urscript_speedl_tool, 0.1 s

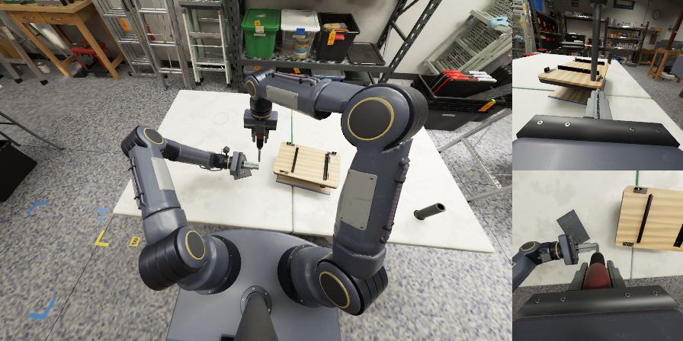R 15 499 450, 0 100 0, 99 0 -10, 35. L 3 685 443, 99 11 -10, -10 0 -99, 2. Base. Camera 798, 0 85 52, 100 0 0

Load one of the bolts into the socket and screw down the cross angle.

speedl(in_tool([0.000, 0.000, 0.000, 0.00, 0.00, 0.00]), a=5) # right
rq_move(254) # right
speedl(in_tool([0.031, -0.048, 0.003, 0.00, 0.00, 0.00]), a=5) # left
rq_move(254) # left
set_base([0.000, 0.000, 0.00])
